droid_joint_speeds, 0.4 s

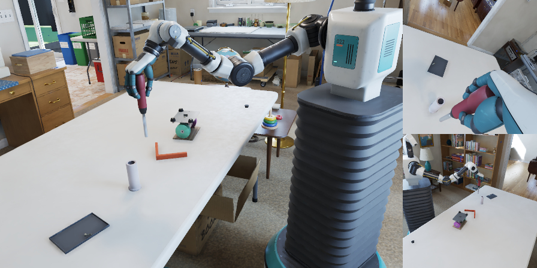R joints 64 17 65 18 -89 -5, 678 -364 338, 5 5 -100, 100 -1 5, 22, tips 16 28 124, 24 64 125, 7 66 125, -10 43 56, -22 42 51. Torso joints 357. Base. Camera 1128 624 682, -52 -74 -43, -81 59 -4

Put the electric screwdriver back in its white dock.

[-0.01, 0.01, 0.03, 0.01, -0.02, 0.01, 0.93, 0.000, 0.000, 0.000, 0.000, 0.000, 0.000, 0.000, 0.000, 0.000, 0.000, 0.000, 0.000, 0.000, 0.000, 0.000, 0.000, 0.153, 0.029, 0.003]
